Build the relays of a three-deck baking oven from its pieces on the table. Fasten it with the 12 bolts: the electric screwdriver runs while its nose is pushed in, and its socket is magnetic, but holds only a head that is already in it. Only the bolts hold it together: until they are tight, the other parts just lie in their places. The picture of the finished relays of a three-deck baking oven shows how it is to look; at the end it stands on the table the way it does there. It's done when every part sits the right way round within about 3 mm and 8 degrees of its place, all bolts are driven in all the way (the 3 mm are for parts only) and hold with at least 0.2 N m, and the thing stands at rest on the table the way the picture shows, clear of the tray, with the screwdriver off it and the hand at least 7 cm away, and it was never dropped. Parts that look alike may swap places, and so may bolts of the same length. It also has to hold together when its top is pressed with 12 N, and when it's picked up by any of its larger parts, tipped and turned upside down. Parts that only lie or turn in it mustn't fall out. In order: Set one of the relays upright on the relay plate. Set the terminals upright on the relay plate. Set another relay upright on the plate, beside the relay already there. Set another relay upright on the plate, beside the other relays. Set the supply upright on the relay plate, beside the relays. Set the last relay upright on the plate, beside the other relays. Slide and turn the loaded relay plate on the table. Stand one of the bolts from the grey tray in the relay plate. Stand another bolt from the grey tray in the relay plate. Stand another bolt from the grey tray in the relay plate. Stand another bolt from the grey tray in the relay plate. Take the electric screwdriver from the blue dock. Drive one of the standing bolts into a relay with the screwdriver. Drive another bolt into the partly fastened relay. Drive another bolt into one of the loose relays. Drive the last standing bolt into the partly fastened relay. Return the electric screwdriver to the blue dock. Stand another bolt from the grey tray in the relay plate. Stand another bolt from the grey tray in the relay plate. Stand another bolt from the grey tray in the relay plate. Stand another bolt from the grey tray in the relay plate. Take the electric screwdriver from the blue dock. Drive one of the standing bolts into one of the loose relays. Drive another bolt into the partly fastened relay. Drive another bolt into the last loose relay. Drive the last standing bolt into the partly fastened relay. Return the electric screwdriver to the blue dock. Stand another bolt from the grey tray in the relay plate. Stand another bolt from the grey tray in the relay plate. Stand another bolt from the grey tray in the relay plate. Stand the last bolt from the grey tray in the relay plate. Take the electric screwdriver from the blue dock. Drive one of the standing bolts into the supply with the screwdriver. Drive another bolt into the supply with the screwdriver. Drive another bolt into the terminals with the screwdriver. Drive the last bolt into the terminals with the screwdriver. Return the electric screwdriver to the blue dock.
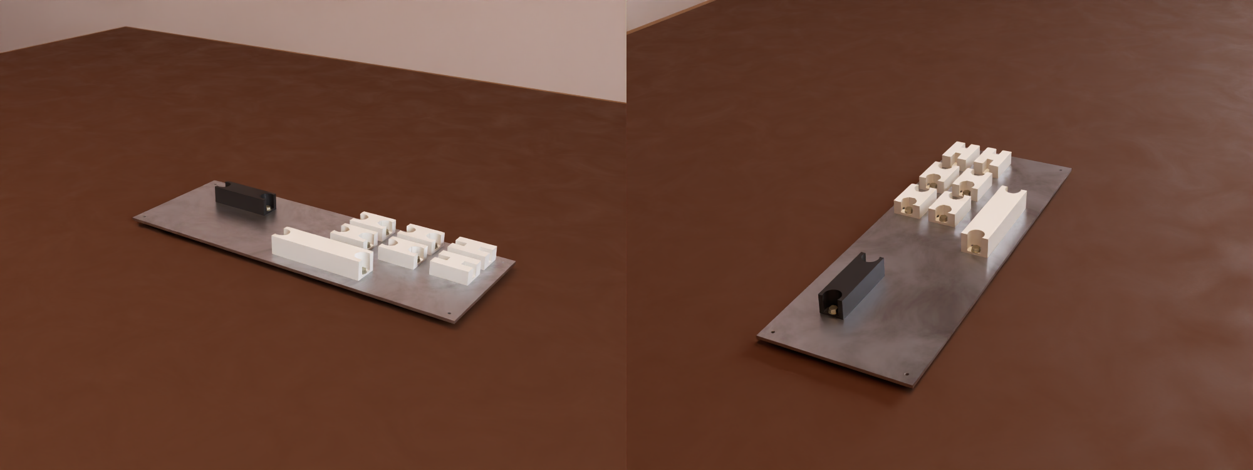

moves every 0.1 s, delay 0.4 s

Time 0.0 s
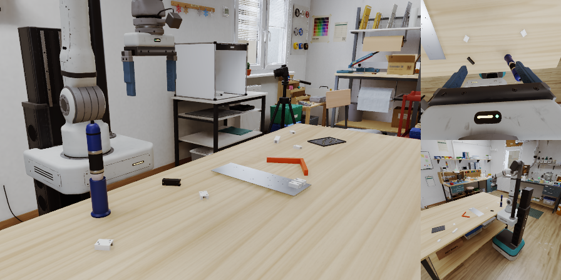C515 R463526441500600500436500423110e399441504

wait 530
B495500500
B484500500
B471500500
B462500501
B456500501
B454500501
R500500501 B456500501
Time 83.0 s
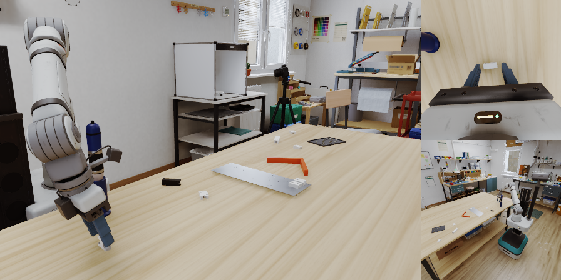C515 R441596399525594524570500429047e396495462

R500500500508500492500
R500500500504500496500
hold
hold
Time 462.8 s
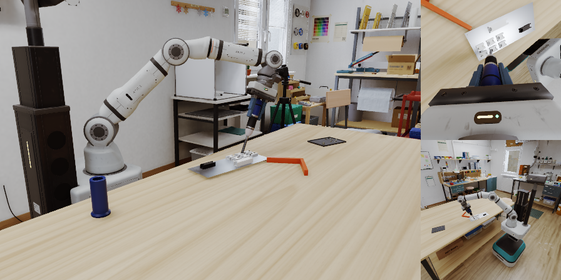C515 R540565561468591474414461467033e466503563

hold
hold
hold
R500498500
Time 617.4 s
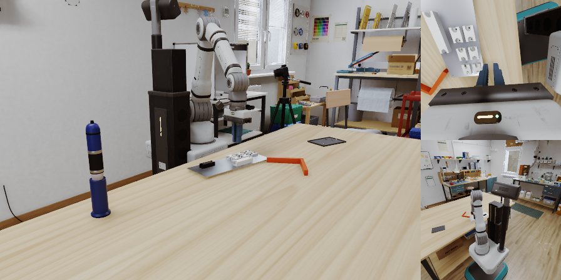C515 R522588563500600499438501578011e495476633

R481497513
R489498509
hold
R499500501
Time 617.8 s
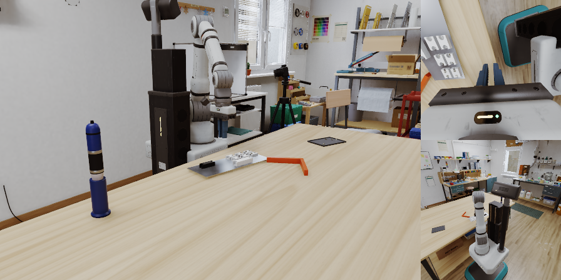C515 R509587575501600499438501578011e489473646

hold
R500500500
hold
hold
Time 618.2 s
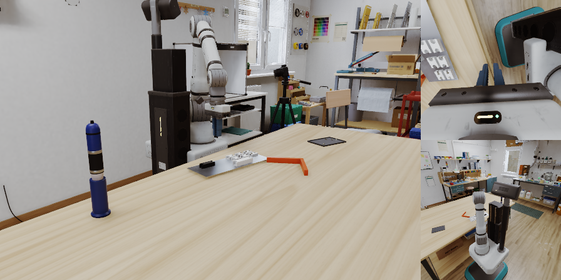C515 R505586578500600499438501578011e487472652

B499500500
B495500500
B490500500
B486500500
B481500500
B476500500
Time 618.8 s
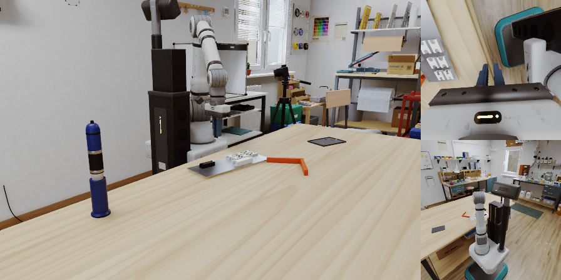C515 R505586578500600499438501578011e487473651

B472500500
B468500500
B463500500
B459500500
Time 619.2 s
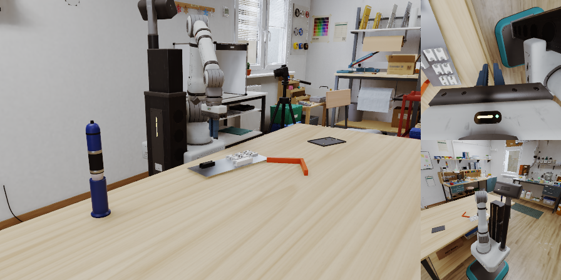C515 R500586573500600499438501578011e483473647

B456500500
B453500500
B450500501
B448500501
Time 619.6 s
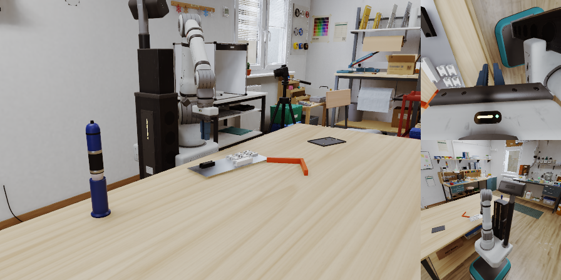C515 R491586562500600499438501578011e475473637

B446500501
B444500501
R500500500 B443500501
B442500501
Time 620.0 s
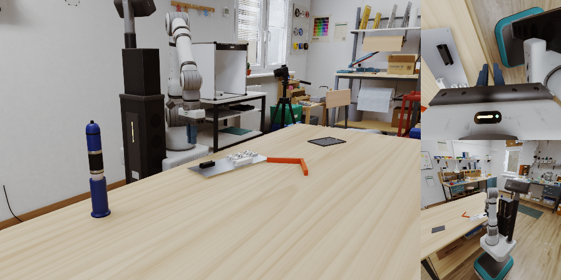C515 R478586546500600499438501578011e462473622

B442500501
B442500501
B443500501
B444500501
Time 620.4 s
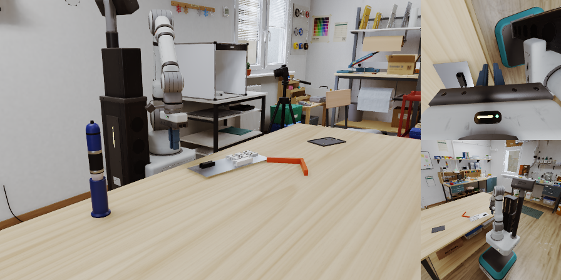C515 R463586528500600499438501578011e447473604

B445500501
R501500500 B447499501
B449499501
B452499501
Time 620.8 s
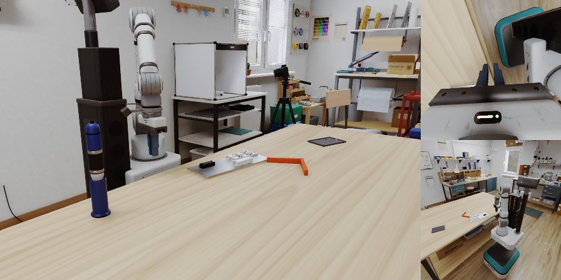C515 R448586510500600499438501578011e432473586

B455499500
B458499500
B462499500
R500500500 B466499499
